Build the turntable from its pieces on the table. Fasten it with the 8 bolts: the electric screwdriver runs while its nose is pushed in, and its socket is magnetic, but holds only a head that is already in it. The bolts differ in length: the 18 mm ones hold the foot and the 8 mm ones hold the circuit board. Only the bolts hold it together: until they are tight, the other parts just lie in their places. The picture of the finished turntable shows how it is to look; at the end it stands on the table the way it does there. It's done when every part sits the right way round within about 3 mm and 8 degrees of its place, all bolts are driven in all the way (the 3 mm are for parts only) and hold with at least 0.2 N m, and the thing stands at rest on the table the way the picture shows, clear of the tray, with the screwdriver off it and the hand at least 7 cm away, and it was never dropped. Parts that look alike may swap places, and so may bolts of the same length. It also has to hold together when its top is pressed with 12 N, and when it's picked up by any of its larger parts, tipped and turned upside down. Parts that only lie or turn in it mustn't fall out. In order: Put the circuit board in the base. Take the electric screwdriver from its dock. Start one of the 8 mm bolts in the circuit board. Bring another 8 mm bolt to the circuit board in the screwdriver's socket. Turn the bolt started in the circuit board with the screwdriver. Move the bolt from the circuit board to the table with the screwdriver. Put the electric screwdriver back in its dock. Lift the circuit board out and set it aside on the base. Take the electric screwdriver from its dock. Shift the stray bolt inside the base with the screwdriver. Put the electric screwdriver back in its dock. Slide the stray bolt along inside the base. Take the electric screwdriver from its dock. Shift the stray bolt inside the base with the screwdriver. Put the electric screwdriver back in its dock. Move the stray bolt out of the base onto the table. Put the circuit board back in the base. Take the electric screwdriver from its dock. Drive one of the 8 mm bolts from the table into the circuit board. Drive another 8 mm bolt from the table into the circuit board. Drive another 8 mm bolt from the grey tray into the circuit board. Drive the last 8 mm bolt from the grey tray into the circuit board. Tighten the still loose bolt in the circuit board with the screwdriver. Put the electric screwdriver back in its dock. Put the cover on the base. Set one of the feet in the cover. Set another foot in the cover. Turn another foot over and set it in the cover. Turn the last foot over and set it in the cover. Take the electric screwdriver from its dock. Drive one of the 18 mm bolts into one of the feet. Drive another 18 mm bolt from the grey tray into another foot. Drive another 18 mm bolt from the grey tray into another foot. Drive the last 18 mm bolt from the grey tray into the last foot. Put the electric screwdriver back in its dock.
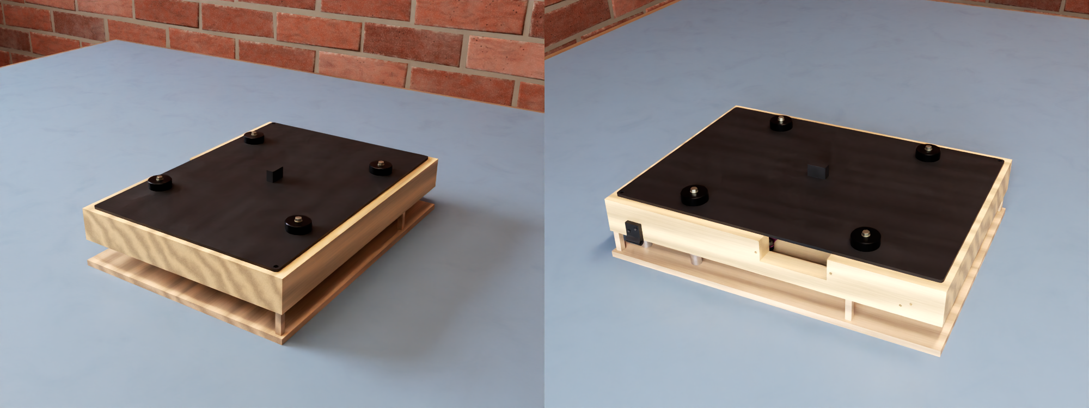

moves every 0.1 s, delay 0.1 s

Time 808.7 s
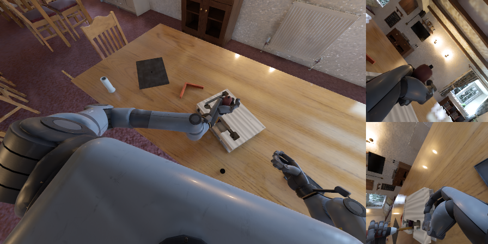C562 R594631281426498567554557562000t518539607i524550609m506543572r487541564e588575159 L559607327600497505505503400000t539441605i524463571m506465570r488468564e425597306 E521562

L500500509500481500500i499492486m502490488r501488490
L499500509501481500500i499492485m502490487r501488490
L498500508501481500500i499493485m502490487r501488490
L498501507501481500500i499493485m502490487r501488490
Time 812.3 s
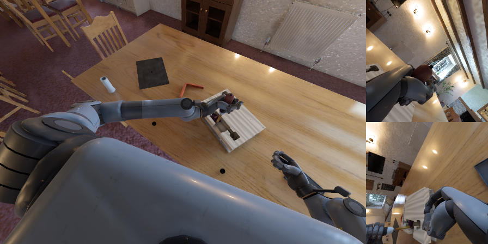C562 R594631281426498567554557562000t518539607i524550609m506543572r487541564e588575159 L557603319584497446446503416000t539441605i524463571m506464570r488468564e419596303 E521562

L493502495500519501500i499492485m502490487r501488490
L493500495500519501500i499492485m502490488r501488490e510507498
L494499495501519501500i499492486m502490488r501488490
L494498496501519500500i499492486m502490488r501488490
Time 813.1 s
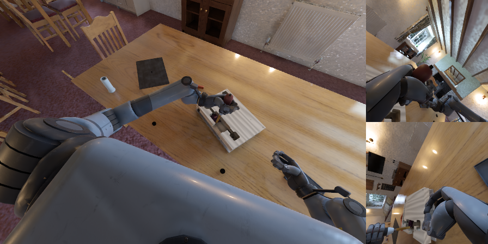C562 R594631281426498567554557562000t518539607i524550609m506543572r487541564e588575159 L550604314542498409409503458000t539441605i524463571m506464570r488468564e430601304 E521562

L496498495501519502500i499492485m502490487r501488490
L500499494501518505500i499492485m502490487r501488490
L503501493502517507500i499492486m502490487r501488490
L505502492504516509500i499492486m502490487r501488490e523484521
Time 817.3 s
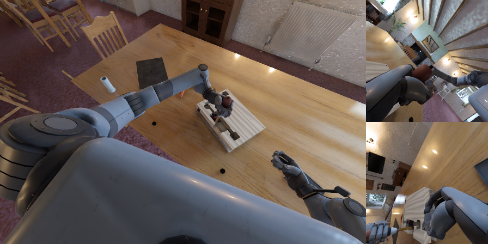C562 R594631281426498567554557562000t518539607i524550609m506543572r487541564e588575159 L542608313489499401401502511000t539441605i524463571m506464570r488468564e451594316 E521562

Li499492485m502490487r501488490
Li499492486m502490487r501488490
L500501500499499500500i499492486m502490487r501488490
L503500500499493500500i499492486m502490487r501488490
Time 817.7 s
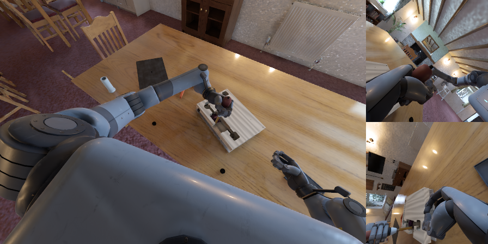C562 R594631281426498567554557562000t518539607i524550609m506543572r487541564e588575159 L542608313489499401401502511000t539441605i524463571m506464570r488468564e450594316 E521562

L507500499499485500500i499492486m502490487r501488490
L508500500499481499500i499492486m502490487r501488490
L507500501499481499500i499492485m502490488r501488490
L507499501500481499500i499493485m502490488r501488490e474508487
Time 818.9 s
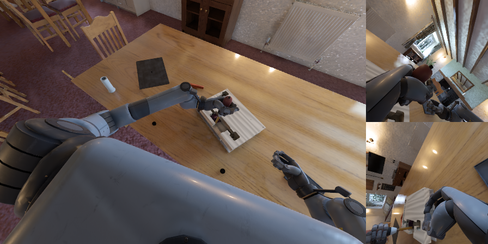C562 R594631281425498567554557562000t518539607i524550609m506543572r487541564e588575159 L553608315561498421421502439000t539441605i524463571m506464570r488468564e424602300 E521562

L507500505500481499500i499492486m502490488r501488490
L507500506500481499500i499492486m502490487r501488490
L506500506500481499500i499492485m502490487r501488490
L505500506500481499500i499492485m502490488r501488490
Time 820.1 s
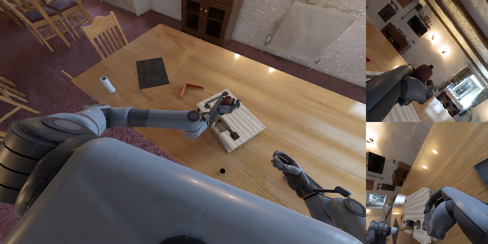C562 R594631281426498567554557562000t518539607i524550609m506543572r487541564e588575159 L559608327600498501501503400000t539441605i524463571m506464570r488468564e426600303 E521562

L499500508501481499500i499492486m502490488r501488490
L499500508501481499500i499492486m502490488r501488490
L498500508500481500500i499492486m502490487r501488490
L498500508501481500500i499492486m502490488r501488491
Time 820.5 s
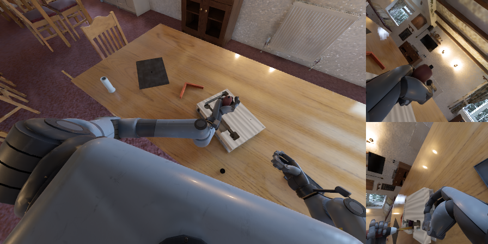C562 R594631281426498567554557562000t518539607i524550609m506543572r487541564e588575159 L558607331596498529530502404000t539441605i524463571m506464570r488468564e434608295 E521562

L498500508501482500500i499492486m502490488r501488491
L498500505500488500500i499492486m502490488r501487491
Li499493486m502490487r501488490
Li499493485m502490487r501488490
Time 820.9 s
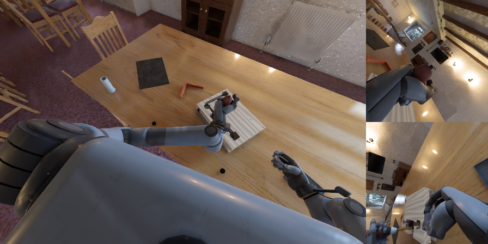C562 R594631281426498567554557562000t518539607i524550609m506543572r487541564e588575159 L557607334587498550550502413000t539441605i524463571m506464570r488468565e440612290 E521562

Li499493485m502490487r501488490
Li499492486m502490487r501488490
Li499492486m502490487r501488490
Li499492486m502490487r501488490
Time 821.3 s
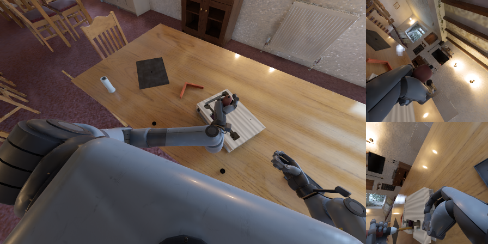C562 R594631281426498567554557562000t518539607i524550609m506543572r487541564e588575159 L557607334587498550550502413000t539441605i524463571m506464570r488468564e440612290 E521562

Li499492486m502490487r501488490
Li499492486m502490487r501488490
Li499492486m502490487r501488490
L500498500i499492486m502490487r501488490
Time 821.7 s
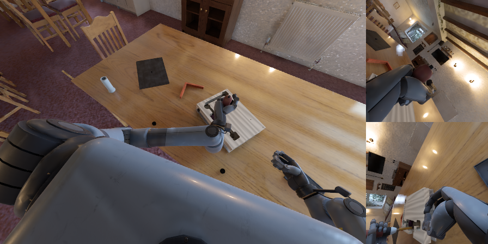C562 R594631281426498567554557562000t518539607i524550609m506543572r487541564e588575159 L557607334587498550550502413000t539441605i524463571m506464570r488468564e440612290 E521562

L500497500i499492486m502490487r501488490
L500495501i499492486m502490487r501488490
L501493500501501500500i499492486m502490487r501488490
L501492498501505500500i499492486m502490487r501488491
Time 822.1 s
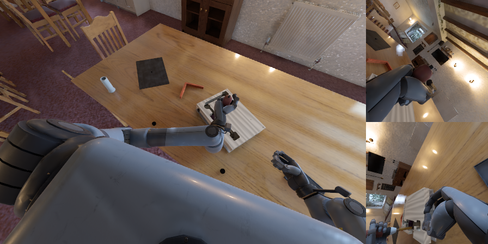C562 R594631281426498567554557562000t518539607i524550609m506543572r487541564e588575159 L557606334587497549549502413000t539441605i524463571m506464570r488468564e440612290 E521562

L502494496500509501500i499492486m502490487r501488491e489492512
L502496495500513501500i499492486m502490487r501488490
L502498493500516501500i499492486m502490487r501488490
L501498492500518501500i499492486m502490487r501488490
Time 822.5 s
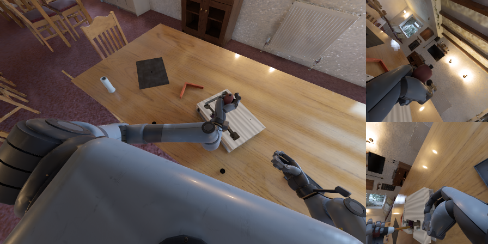C562 R594631281426498567554557562000t518539607i524550609m506543572r487541564e588575159 L558604332592497538538503408000t539441605i524463571m506464570r488468564e436610294 E521562

L501498492500519501500i499492486m502490487r501488490
L500499492500520501500i499492486m502490487r501488490
L499499491500520501500i499492486m502490487r501488490
L499500492500519501500i499492486m502490487r501488490
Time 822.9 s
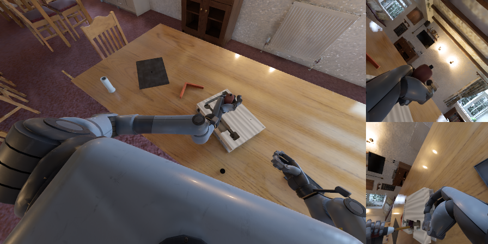C562 R594631281426498567554557562000t518539607i524550609m506543572r487541564e588575159 L559604327600497507507503400000t539441605i524463571m506464570r488468564e425600303 E521562

L500499492500519501500i499492486m502490488r501488490
L499499492500519501500i499492486m502490488r501488490
L497499493500519501500i499492486m502490487r501488490
L496499494500519500500i499492486m502490487r501488490
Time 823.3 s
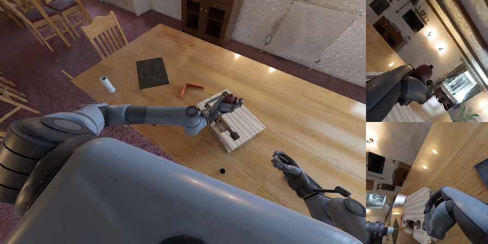C562 R594631281426498567554557562000t518539607i524550609m506543572r487541564e588575159 L559604323598497478478503402000t539441605i524463571m506464570r488468564e420593307 E521562

L496499494500519500500i499492486m502490487r501488490
L496500494500519501500i499492486m502490487r501488490
L495500494501519501500i499492486m502490487r501488490
L495500494501519501500i499492486m502490487r501488490
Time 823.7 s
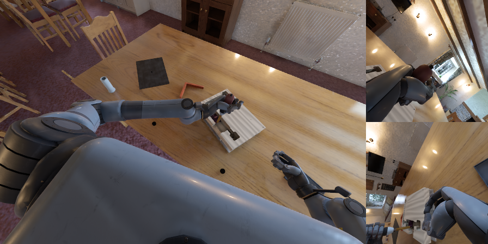C562 R594631281426498567554557562000t518539607i524550609m506543572r487541564e588575159 L557604319587497451451503413000t539441605i524463571m506464570r488468564e418595304 E521562

L494500495500519501500i499492486m502490487r501488490
L494500496500519501500i499492486m502490487r501488490
L494500495501519500500i499492486m502490487r501488490
L493500495501519500500i499492486m502490487r501488490
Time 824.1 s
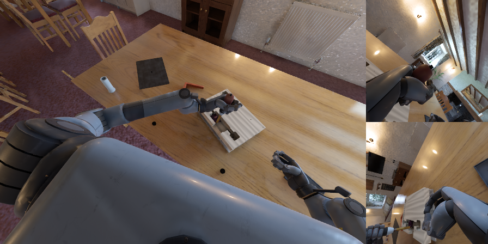C562 R594631281426498567554557562000t518539607i524550609m506543572r487541564e588575159 L554604316570497428428502430000t539441605i524463571m506464570r488468564e422600301 E521562

L493500495500519501500i499492486m502490487r501488490
L493499496500519501500i499492486m502490487r501488490
L494498497501519500500i499492486m502490488r501488490e518494516
L494499498501519500500i499492486m502490488r501488490
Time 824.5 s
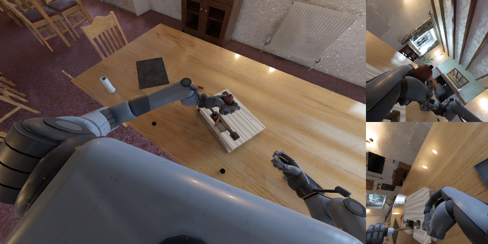C562 R594631281426498567554557562000t518539607i524550609m506543572r487541564e588575159 L551604314547497412412502453000t539441605i524463571m506464570r488468564e429599306 E521562

L495500497501519502500i499492486m502490487r501488490
L499500496502518504500i499492486m502490487r501488490
L503500495503517507500i499492486m502490487r501488490
L505501494503516509500i499492486m502490487r501488490
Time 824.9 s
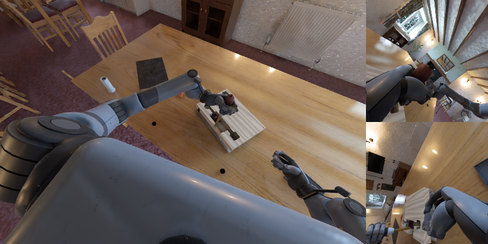C562 R594631281426498567554557562000t518539607i524550609m506543572r487541564e588575159 L549604312520499402402498480000t539441605i524463571m506464570r488468564e438595313 E521562

L506502493504515509500i499492486m502490487r501488490
L507501492505515509500i499492486m502490487r501488490
L506500492505514508500i499492486m502490487r501488490
L505500494504510506500i499492486m502490487r501488490
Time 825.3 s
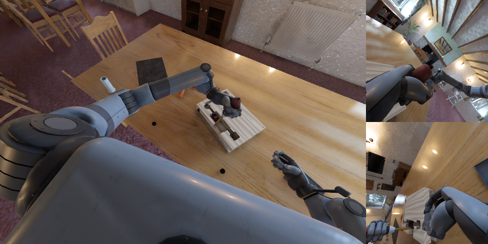C562 R594631281426498567554557562000t518539607i524550609m506543572r487541564e588575159 L551605309497505400401485502000t539441605i524463571m506464570r488468564e449590319 E521562

L503500496503506504500i499492486m502490487r501488490
L501500499502503502500i499492486m502490487r501488490
Li499492486m502490487r501488490
Li499492486m502490487r501488489
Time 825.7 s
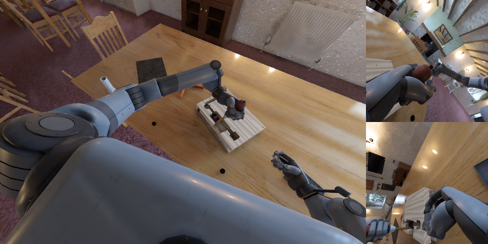C562 R594631281426498567554557562000t518539607i524550609m506543572r487541564e588575159 L552606307488507401403480510000t539441605i524463571m506464570r488468564e453588320 E521562

Li499492486m502490487r501488489
Li499492486m502490487r501488490
Li499492486m502490488r501488490
Li499492486m502490488r501488490
Li499492486m502490488r501488490
Li499492486m502490488r501488490
Li499492486m502490488r501488490
Li499492486m502490487r501488490
Li499492486m502490487r501488490
Li499492486m502490487r501488490
Li499492486m502490488r501488490
Li499492486m502490488r501488490
Li499492486m502490487r501488490
Li499492486m502490487r501488489
Li499492486m502490487r501488489
Li499492486m502490488r501488490
Li499492486m502490488r501488490
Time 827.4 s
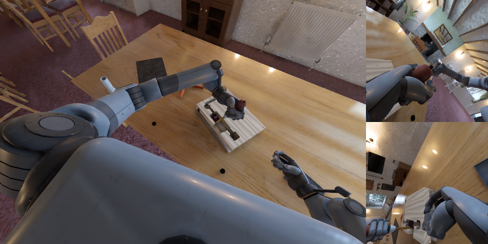C562 R594631281426498567554557562000t518539607i524550609m506543572r487541564e588575159 L552606307488507401403480510000t539441605i524463571m506464570r488468564e453588320 E521562

Li499492486m502490488r501488490
Li499492486m502490488r501488490
Li499492486m502490488r501488490
Li499492486m502490487r501488490
Li499492486m502490487r501488490
Li499492486m502490487r501488490
Li499492486m502490488r501488490
Li499492486m502490488r501488490
Li499492486m502490487r501488489
Li499492486m502490487r501488489
Li499492486m502490487r501488490
Li499492486m502490488r501488490
Li499492486m502490488r501488490
Li499492486m502490488r501488490
Li499492486m502490488r501488490
Li499492486m502490488r501488490
Li499492486m502490487r501488490
Li499492486m502490487r501488490
Li499492486m502490487r501488490
Li499492486m502490488r501488490
Li499492486m502490488r501488489
Li499492486m502490487r501488489
Li499492486m502490487r501488490
Li499492486m502490488r501488490
Li499492486m502490488r501488490
Li499492486m502490488r501488490
Li499492486m502490487r501488490
Li499492486m502490487r501488490
Li499492486m502490488r501488490
Li499492486m502490488r501488490
Li499492486m502490488r501488490
Li499492486m502490487r501488489
Li499492486m502490487r501488489
Li499492486m502490487r501488490
Li499492486m502490488r501488490
Li499492486m502490488r501488490
Li499492486m502490488r501488490
Li499492486m502490488r501488490
Li499492486m502490488r501488490
Li499492486m502490487r501488490
Li499492486m502490487r501488490
Li499492486m502490487r501488490
Li499492486m502490488r501488490
Li499492486m502490488r501488490
Li499492486m502490487r501488489
Li499492486m502490487r501488489
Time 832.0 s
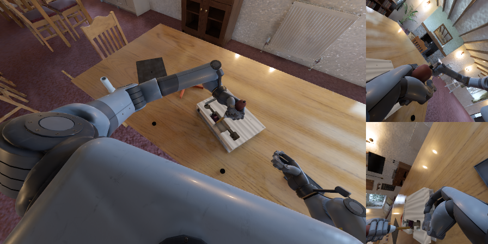C562 R594631281426498567554557562000t518539607i524550609m506543572r487541564e588575159 L552606307488507401403480510000t539441605i524463571m506464570r488468564e453588320 E521562

Li499492486m502490487r501488490
Li499492486m502490488r501488490
Li499492486m502490488r501488490
Li499492486m502490488r501488490
Li499492486m502490488r501488490
Li499492486m502490487r501488490
Li499492486m502490487r501488490
Li499492486m502490487r501488490
Li499492486m502490488r501488490
Li499492486m502490488r501488490
Li499492486m502490487r501488489
Li499492486m502490487r501488489
Li499492486m502490487r501488490
Li499492486m502490488r501488490
Li499492486m502490488r501488490
Li499492486m502490488r501488490
Li499492486m502490488r501488490
Li499492486m502490488r501488490
Li499492486m502490487r501488490
Li499492486m502490487r501488490
Li499492486m502490487r501488490
Li499492486m502490488r501488490
Li499492486m502490488r501488490
Li499492486m502490487r501488489
Li499492486m502490487r501488489
Li499492486m502490487r501488489
Li499492486m502490488r501488490
Li499492486m502490488r501488490
Li499492486m502490488r501488490
Li499492486m502490488r501488490
Li499492486m502490488r501488490
Li499492486m502490488r501488490
Li499492486m502490487r501488490
Li499492486m502490487r501488490
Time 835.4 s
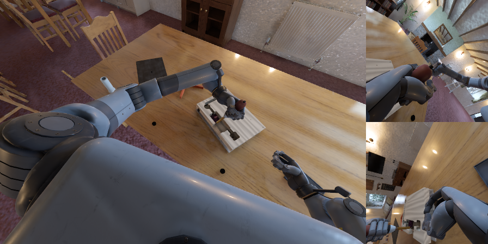C562 R594631281426498567554557562000t518539607i524550609m506543572r487541564e588575159 L552606307488507401403480510000t539441605i524463571m506464570r488468564e453588320 E521562

Li499492486m502490487r501488490
Li499492486m502490488r501488490
Li499492486m502490488r501488490
L499500500i499492486m502490487r501488490
L499502500i499492486m502490487r501488490
L498503501501501501500i499492486m502490487r501488490
L498504501i499492486m502490488r501488490e501497502
L499504501i499492486m502490488r501488489
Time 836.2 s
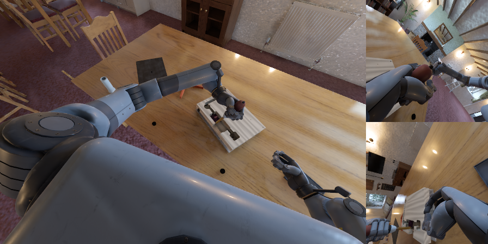C562 R594631281426498567554557562000t518539607i524550609m506543572r487541564e588575159 L551607308488507401403479511000t539441605i524463571m506464570r488468564e453588320 E521562

L499504501i499492486m502490487r501488489
L499503500i499492486m502490487r501488489
L499502499i499492486m502490488r501488490
L500502499i499492486m502490488r501488490
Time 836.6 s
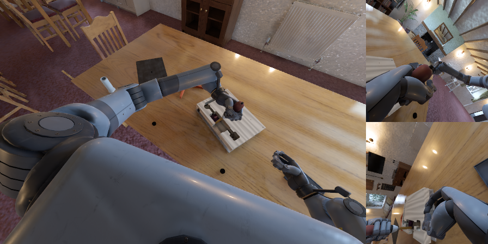C562 R594631281426498567554557562000t518539607i524550609m506543572r487541564e588575159 L551609308487507401403479511000t539441605i524463571m506464570r488468564e453588320 E521562

L500502500i499492486m502490488r501488490
L499501501i499492486m502490488r501488490
L497501501i499492486m502490488r501488490
L497501502i499492486m502490487r501488490
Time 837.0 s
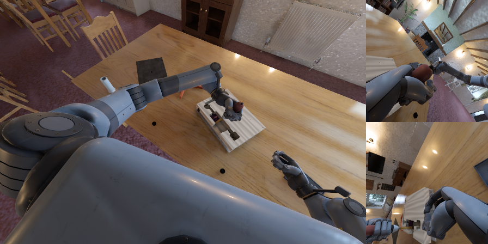C562 R594631281426498567554557562000t518539607i524550609m506543572r487541564e588575159 L550610308487508401403479511000t539441605i524463571m506464570r488468564e453588320 E521562

L497500502i499492486m502490487r501488490
L495499503499499498500i499492486m502490487r501488490
L489498506496499494500i499492486m502490487r501488489
L485497508494500491500i499492486m502490487r501488489
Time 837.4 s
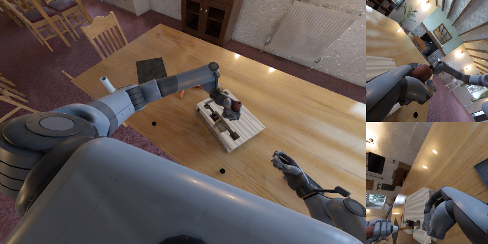C562 R594631281426498567554557562000t518539607i524550609m506543572r487541564e588575159 L548609310488506401402485511000t539441605i524463571m506464570r488468564e451590319 E521562

L485498508494500491500i499492486m502490487r501488489
L488498507495500492500i499492486m502490488r501488489
L490498506495500493500i499492486m502490488r501488489
L493499504496500495500i499492486m502490488r501488489
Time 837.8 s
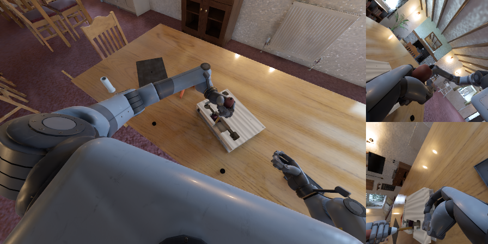C562 R594631281426498567554557562000t518539607i524550609m506543572r487541564e588575159 L542608313488499401401499512000t539441605i524463571m506464570r488468564e450593317 E521562

L497499502i499492486m502490487r501488490
Li499492486m502490488r501488490
L500500500i499492486m502490488r501488490
Li499492486m502490488r501488490
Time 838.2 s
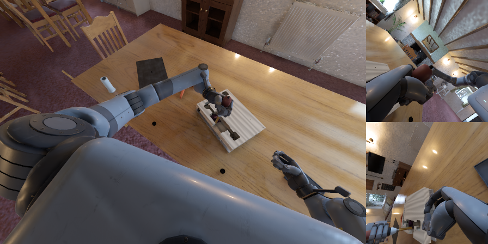C562 R594631281426498567554557562000t518539607i524550609m506543572r487541564e588575159 L542608313488498401401501512000t539441605i524463571m506464570r488468564e450593317 E521562

Li499492486m502490487r501488490
Li499492486m502490487r501488490
Li499492486m502490487r501488490
Li499492486m502490488r501488489
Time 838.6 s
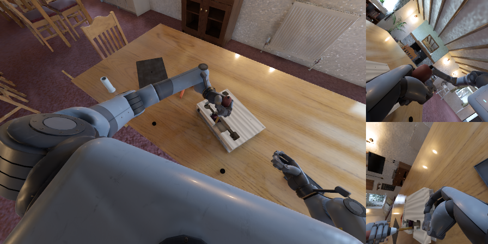C562 R594631281426498567554557562000t518539607i524550609m506543572r487541564e588575159 L542608313488498401401501512000t539441605i524463571m506464570r488468564e450593317 E521562

Li499492486m502490488r501488489
L501500500500497500500i499492486m502490487r501488490
L504500501500490500500i499492486m502490487r501488490e485503497
L506499501500484500500i499492486m502490487r501488490
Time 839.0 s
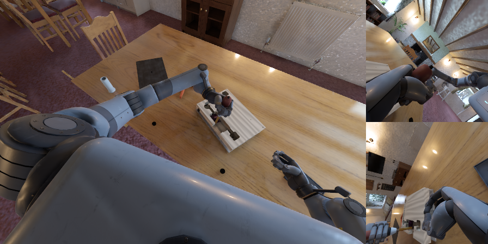C562 R594631281426498567554557562000t518539607i524550609m506543572r487541564e588575159 L543608313495498400400501505000t539441605i524463571m506464570r488468564e447594316 E521562

L507499500500482500500i499492486m502490488r501488489
L507499500500481499500i499492486m502490488r501488489
L507499500500481499500i499492486m502490487r501488489
L507499500500481500500i499492486m502490487r501488490e475505488
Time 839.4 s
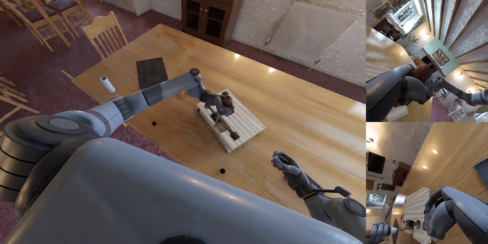C562 R594631281426498567554557562000t518539607i524550609m506543572r487541564e588575159 L546607313519497402402501481000t539441605i524463571m506464570r488468564e439597312 E521562

L507499501501481500500i499492486m502490488r501488490
L507498501501481500500i499492486m502490488r501488490
L506498501500481500500i499492486m502490488r501488490
L506499502500481499500i499492486m502490488r501488490
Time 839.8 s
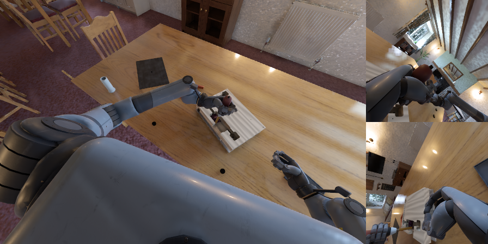C562 R594631281426498567554557562000t518539607i524550609m506543572r487541564e588575159 L550607315550498413413501450000t539441605i524463571m506464570r488468564e427599304 E521562

L506499503501482500500i499492486m502490488r501488490
L506499503500482500500i499492486m502490488r501488490
L506498504500481500500i499492486m502490487r501488490e487497494
L506498504501481500500i499492486m502490487r501488490
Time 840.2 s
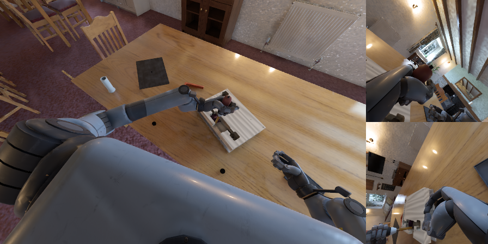C562 R594631281426498567554557562000t518539607i524550609m506543572r487541564e588575159 L554607317572497431431501428000t539441605i524463571m506464570r488468564e421600300 E521562

L506499504501481500500i499492486m502490487r501488490
L505499505501481500500i499492486m502490488r501488490
L505499506500482500500i499492486m502490488r501488490
L505499506500482500500i499492486m502490488r501488490
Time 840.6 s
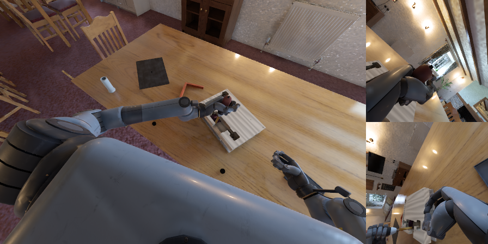C562 R594631281426498567554557562000t518539607i524550609m506543572r487541564e588575159 L556607320587497451451502413000t539441605i524463571m506464570r488468564e418598300 E521562

L504499506501481501500i499492486m502490488r501488490e504490515
L503500506501481501500i499492486m502490488r501488490
L503500505501482500500i499492486m502490488r501488490
L503500506501482500500i499492486m502490488r501488490
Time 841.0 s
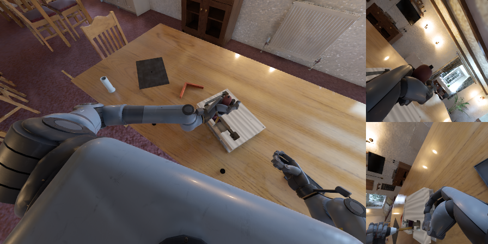C562 R594631281426498567554557562000t518539607i524550609m506543572r487541564e588575159 L558607324598497480480502402000t539441605i524463571m506464570r488468564e420596304 E521562

L503500506500481501500i499492486m502490488r501488490
L502500506500481501500i499492486m502490488r501488490
L502499506501482500500i499493486m502489488r501488489
L501499506500482500500i499493486m502489489r501488489e518517486
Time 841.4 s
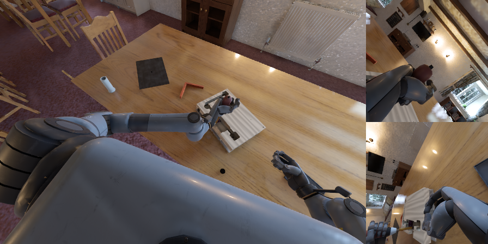C562 R594631281426498567554557562000t518539607i524550609m506543572r487541564e588575159 L558607327600497509509502400000t539441605i524463571m506465569r488468564e426603299 E521562

L500499506500481500500i499493486m502489489r501488489
L500499506500481500500i499492486m502489489r501488489
L500499506500481500500i499492486m502489489r501489489
L499499505500484500500i499493486m502489489r501489489
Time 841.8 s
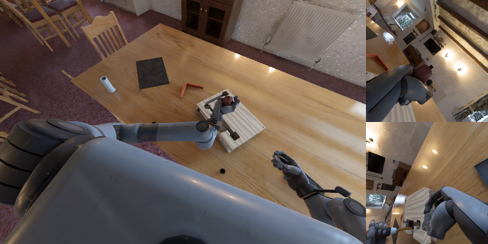C562 R594631281426498567554557562000t518539607i524550609m506543572r487541564e588575159 L557607331593497537537502407000t539441605i524463571m506465569r488468564e435611291 E521562

L500499502500491500500i499493486m502489490r501489489
Li499493486m502489490r501489489
L500499500i499493486m502489490r501489489
Li499493486m502489490r501489489
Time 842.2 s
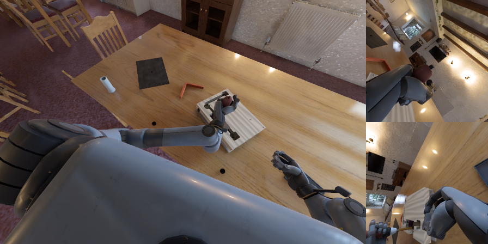C562 R594631281426498567554557562000t518539607i524550609m506543572r487541564e588575159 L557607332590497544544502410000t539441605i524463571m506465569r488468564e438612289 E521562

Li499493486m502489490r501489489
Li499493485m502489490r501489489
Li499493485m502489490r501489489
Li499493485m502489490r501489489
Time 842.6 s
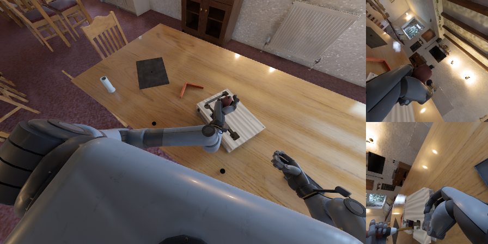C562 R594631281426498567554557562000t518539607i524550609m506543572r487541564e588575159 L557607332590497544544502410000t539441605i524463571m506465569r488468564e438612289 E521562

Li499493486m502489490r501489489
Li499493486m502489490r501489489
L500499500i499493485m502489490r501489489
L500498501i499493485m502489490r501489489
